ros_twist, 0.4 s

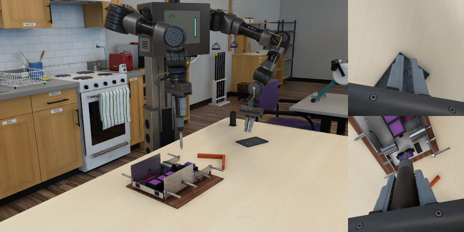R 563 -281 285, -2 6 -100, -99 -10 1, 30. L 428 204 92, 11 -29 -95, -90 -43 3, 10. Base. Camera 1646 -928 602, -84 48 -26, 50 87 -2

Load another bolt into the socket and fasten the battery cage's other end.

right_twist: {linear: {x: 0.018, y: -0.048, z: -0.136}, angular: {x: -0.09, y: -0.03, z: 0.00}}
right_gripper: {position: 0.000}
left_twist: {linear: {x: -0.039, y: 0.185, z: -0.037}, angular: {x: 0.46, y: 0.19, z: 0.09}}
left_gripper: {position: 0.010}
cmd_vel: {linear: {x: 0.000, y: 0.000}, angular: {z: 0.000}}
